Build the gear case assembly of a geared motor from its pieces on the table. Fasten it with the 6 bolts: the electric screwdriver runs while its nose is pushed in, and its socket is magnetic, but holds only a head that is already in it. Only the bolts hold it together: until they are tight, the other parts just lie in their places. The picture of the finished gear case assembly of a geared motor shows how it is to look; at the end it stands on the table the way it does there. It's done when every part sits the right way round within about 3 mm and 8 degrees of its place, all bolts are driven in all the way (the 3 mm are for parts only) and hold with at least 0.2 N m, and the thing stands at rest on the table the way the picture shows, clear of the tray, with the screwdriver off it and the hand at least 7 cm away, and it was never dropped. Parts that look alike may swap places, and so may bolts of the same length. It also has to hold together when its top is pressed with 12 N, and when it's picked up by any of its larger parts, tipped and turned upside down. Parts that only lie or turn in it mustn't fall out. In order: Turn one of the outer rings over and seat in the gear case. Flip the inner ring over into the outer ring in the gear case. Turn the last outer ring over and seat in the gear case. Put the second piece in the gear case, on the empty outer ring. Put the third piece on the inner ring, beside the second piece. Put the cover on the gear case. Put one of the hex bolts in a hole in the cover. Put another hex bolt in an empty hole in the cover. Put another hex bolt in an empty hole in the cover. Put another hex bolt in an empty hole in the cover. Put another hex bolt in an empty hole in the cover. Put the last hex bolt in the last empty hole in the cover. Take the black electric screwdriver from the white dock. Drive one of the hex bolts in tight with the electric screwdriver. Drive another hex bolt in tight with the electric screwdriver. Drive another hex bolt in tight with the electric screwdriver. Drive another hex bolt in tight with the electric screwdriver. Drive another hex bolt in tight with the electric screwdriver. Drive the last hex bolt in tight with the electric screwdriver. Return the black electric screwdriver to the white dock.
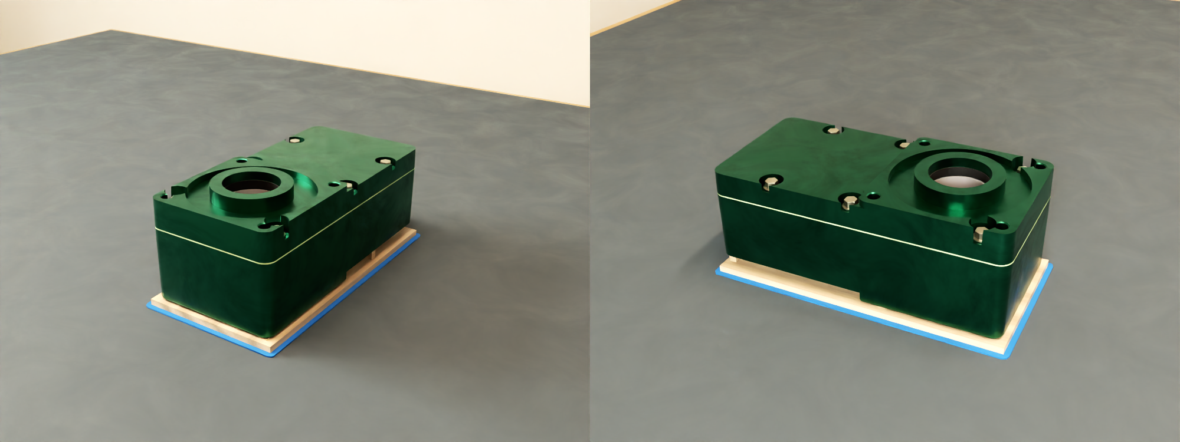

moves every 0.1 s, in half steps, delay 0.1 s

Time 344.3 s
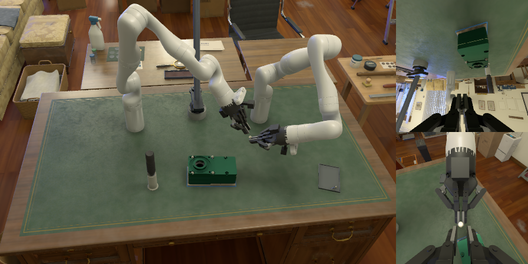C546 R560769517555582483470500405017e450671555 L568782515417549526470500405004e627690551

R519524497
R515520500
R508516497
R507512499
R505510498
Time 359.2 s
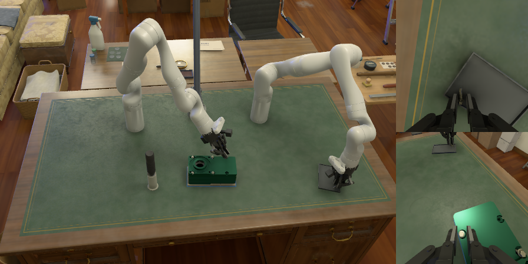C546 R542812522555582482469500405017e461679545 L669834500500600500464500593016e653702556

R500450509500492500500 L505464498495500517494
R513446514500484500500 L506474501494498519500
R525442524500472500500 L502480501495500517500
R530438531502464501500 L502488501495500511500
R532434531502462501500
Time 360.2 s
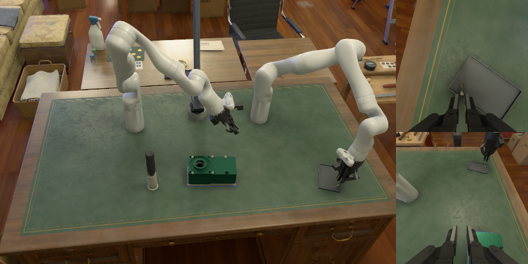C546 R552785533557582506511499401017e440679536 L670827500487599494463501593010e660702565

R520508509
R513510501500498500497
hold
R502500501500500500500
hold
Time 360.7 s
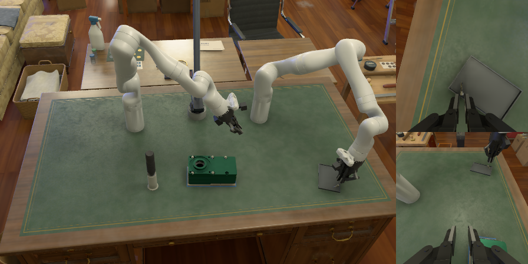C546 R555786534557582507512500401022e443680534 L670827500487599494463501593010e660702565

hold
hold
hold
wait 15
L497506497
L490516493
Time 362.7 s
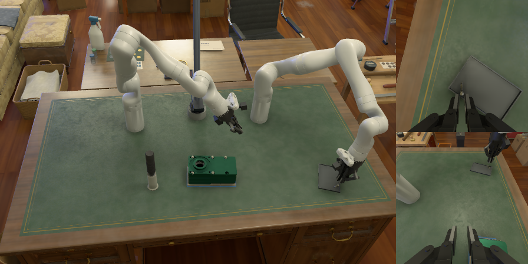C546 R555786535557582507512500401019e443680534 L670827500487599494463501593010e660702565

L484526491503498499500
L483528493
L486524492
L493520497
L494518499
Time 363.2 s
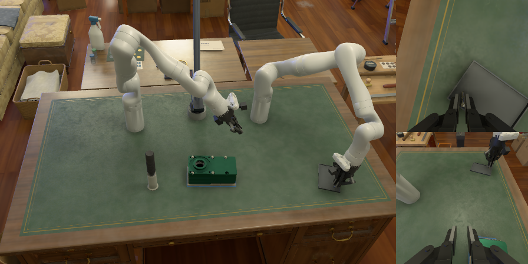C546 R555786535557582507512500401019e443680534 L667833498488599495462500593010e659705561

L497516501
L499512502
hold
L500502500
L500502500500500500491
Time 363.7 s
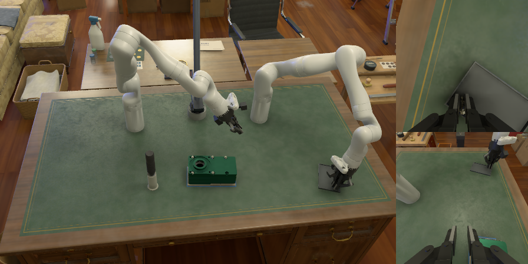C546 R555786534557582507512500401019e443680534 L666835498488599495462500593010e660706560

hold
hold
hold
hold
hold
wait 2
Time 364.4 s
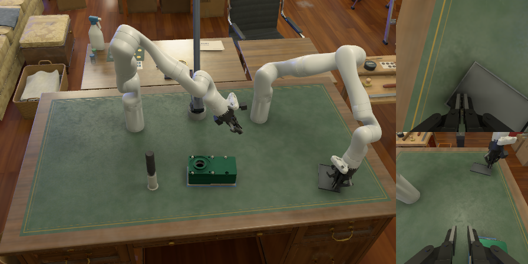C546 R555786535557582507512500401019e443680534 L667836498488599495462500593004e660706560

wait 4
L500490500
L500472500
L499454502
L493448506
L487458510500496500500
L486470507501492498500
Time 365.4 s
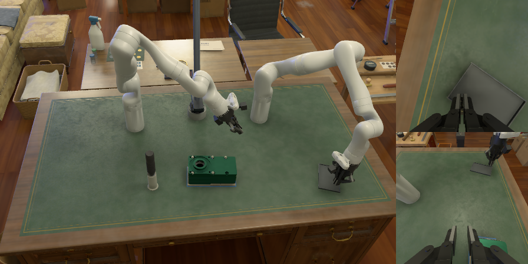C546 R555786534557582507512500401019e443680534 L665827499488599495462500593004e656700564

L486484507505484493500
L482492507507476490500
L477492508508468486500
L471492518509466484500
L463490519511464485500
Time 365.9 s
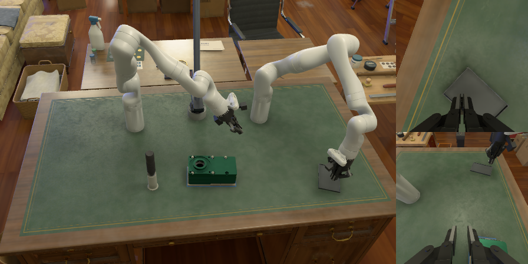C546 R555786535557582507512500401019e443680534 L661823501496600498444499583004e645693561

L463490519511464485500
L464490517513464486500
L462490518514466487500
L462488518516466489500
L462488518516466489500
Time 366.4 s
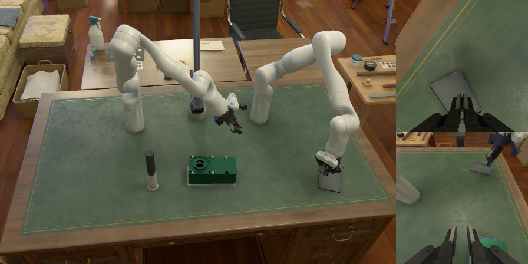C546 R555786534557582507512500401019e443680534 L651820506507599509420500561004e628688554

L462488518516464489500
L462490518517464492500
L463492519518464493500
L465492520518466495500
L462490518518466495500
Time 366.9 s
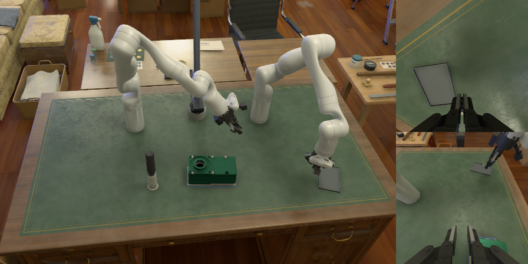C546 R555786534557582507512500401019e443680534 L641818511509596526405500532004e618690547

L463488519517464496500
L462490518519464497500
L461490520520464500500
L460492522519466502500
L461492520519464502500
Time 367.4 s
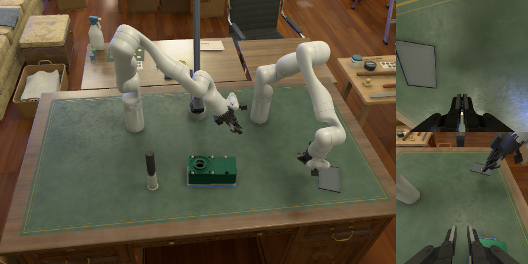C546 R555786535557582507512500401019e443680534 L631814516500591542400500500004e615694541

L462494518519464502500
L462492516518464503500
L462492518517464505500
L461492520517464507500
L461492520517464507500
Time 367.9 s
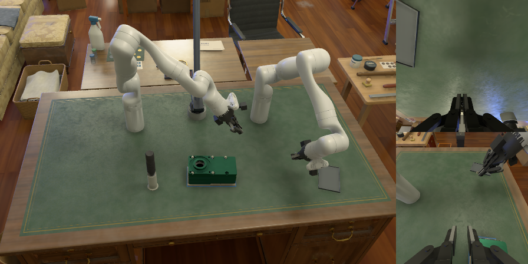C546 R555786535557582507512500401019e443680534 L620812521482583553405500468004e616698537

L460492517516464509500
L457488514516464509500
L459490515515464511500
L460490513515464511500
L461490516514464513500
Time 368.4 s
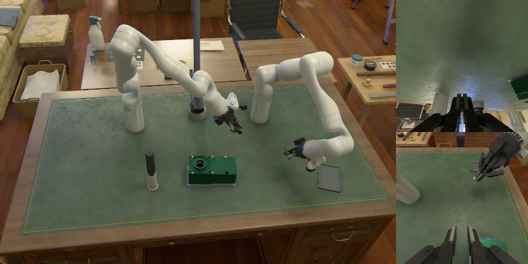C546 R555786535557582507512500401019e443680534 L610810525459573554420500440004e621701537

L459488515513464514500
L462488518512464514500
L460490517512464514500
L461490516509464515500
L461490516508464517500
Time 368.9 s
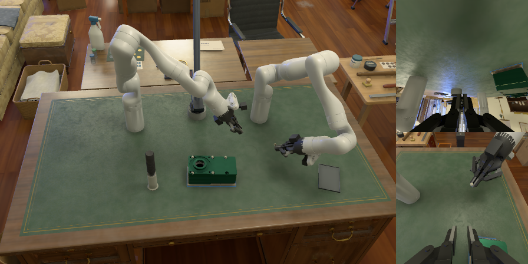C546 R555786534557582507512500401019e443680534 L599807529435561545443500418004e627700540

L463488515508462517500
L463488515506462516500
L462486516504464515500
L460486517504464517500
L460486517504464517500
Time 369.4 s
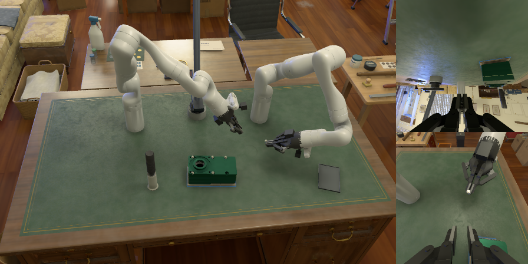C546 R555786534557582507512500401019e443680534 L588804533415548524473500404004e634698546

L462488516503464519500
L468492514501464518500
L476496509499464517500
L481496505500466515500
L479496504500474511500
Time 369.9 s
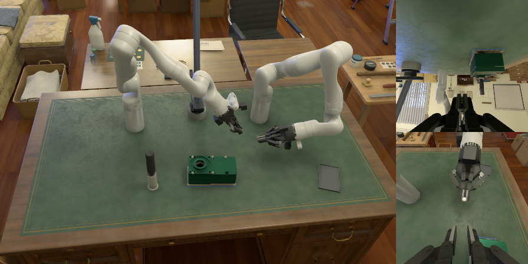C546 R555786534557582507512500401019e443680534 L580802536406533495505500400004e644699552

L467494505499488506500
L454494506
L440494502
L443496501
L456498501
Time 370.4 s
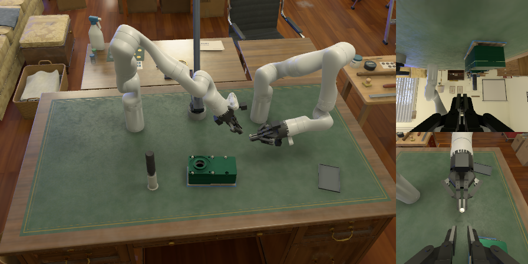C546 R555786535557582507512500401019e443680534 L568801536405529488513500401004e642699550

L476498500
hold
L498500499
hold
hold
hold
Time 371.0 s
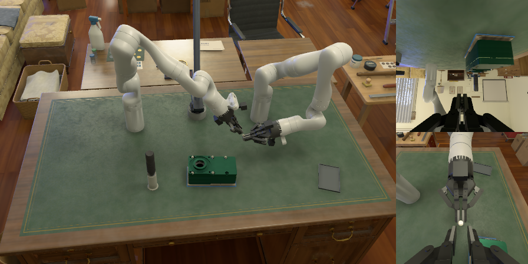C546 R555786534557582507512500401019e443680534 L564801536405529487513500401004e640699549

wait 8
R500502500
R507508503
R515518506
R520522509
R519520506
R515518505
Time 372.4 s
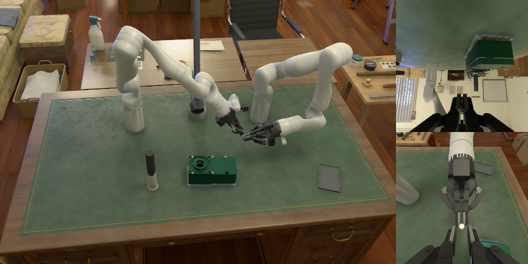C546 R558790536557582507512500401019e448682533 L564801536405529488513500401004e640699549

R510516502
R506516501
R506514502
R504508502
hold
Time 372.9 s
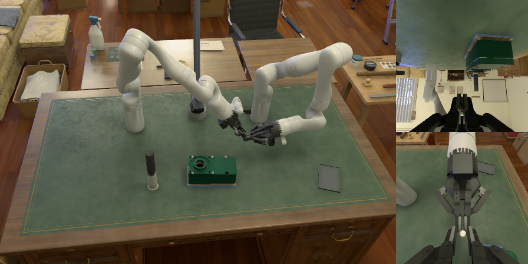C546 R561794536557582507512500401019e451683533 L564801536405529487513500401004e640699549

hold
R500500500500500500481
hold
hold
hold
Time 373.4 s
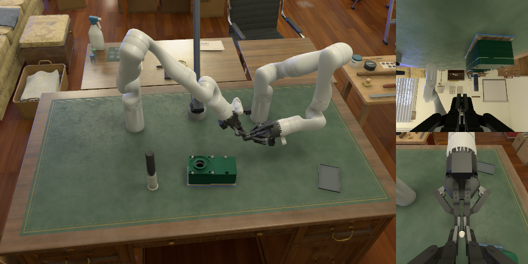C546 R561794536557582507512500401011e451683533 L564801536405529488513500401004e640699549

hold
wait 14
L500500500500498500514
L500500500500498500504
R498498499 L504500500
R488490493 L519502502
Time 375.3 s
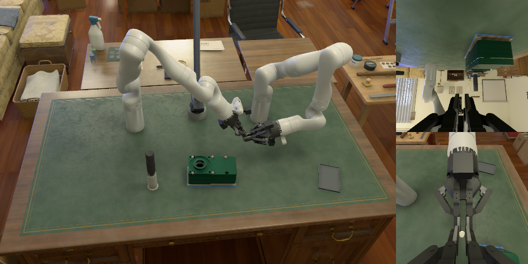C546 R561794536557582507512500401011e451683533 L564801536405529487514500401010e641699550

R479484484 L538502503
R470490463 L550500504
R467504440 L552496501501502498500
R465518424 L543492497500508489500
R465524420 L533488495501514478500
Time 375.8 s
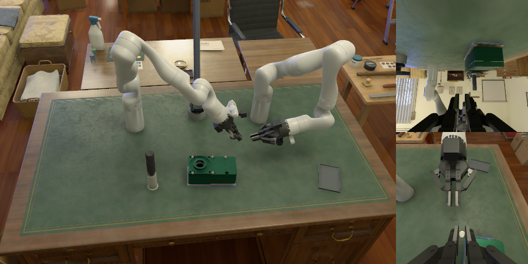C546 R553793525557582507512500401011e442685527 L576800537406532488512500401010e643696554

R464526417 L532482492502520470500
R462526416 L538478488501522468500
R465526424 L542474488500522465500
R471528435 L543474490500522465500
R481534453 L542470488498522464500
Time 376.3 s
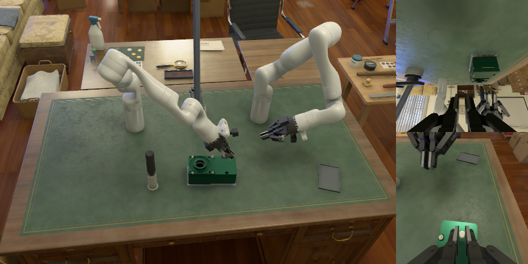C546 R545800505557582507513500401011e433696514 L586794535418557504494499400010e625681563

R487540470 L543470486495522465500
R494534484 L544468484495522465500
R499524493 L546472485495522465500
R501512498 L546472485493522466500
L547472488491524466500
